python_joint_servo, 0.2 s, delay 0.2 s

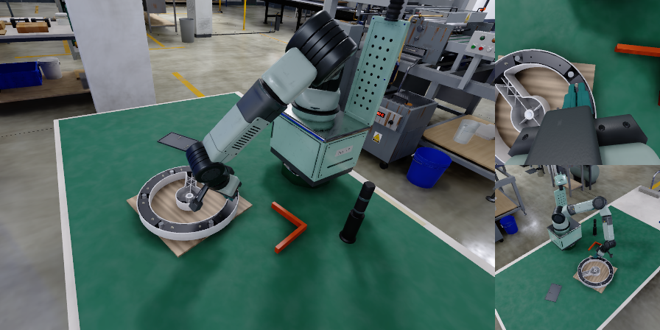R joints -44 65 -38 101 30 59 140, 363 49 75, -45 -28 -85, -52 86 0, 6. Camera 659 572 616, -45 -68 -58, -85 52 6
arm.servo_j([-0.769, 1.136, -0.658, 1.757, 0.526, 1.035, 2.451])
arm.gripper.move(0.006)

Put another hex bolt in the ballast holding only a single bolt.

arm.servo_j([-0.772, 1.141, -0.655, 1.748, 0.524, 1.048, 2.459])
arm.gripper.move(0.000)
